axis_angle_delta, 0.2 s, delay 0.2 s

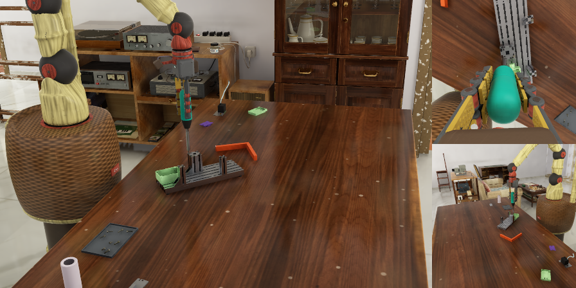R 488 4 245, -1 0 -100, 56 -83 0, 36. Base. Camera 1052 -1520 809, -27 88 -39, 96 27 -4

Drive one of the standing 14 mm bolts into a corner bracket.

position: 0.0 -0.5 1.8; rotation: -0.01 -0.01 -1.00 9.2; gripper: 0.0
base: 0.0 0.0 0.0
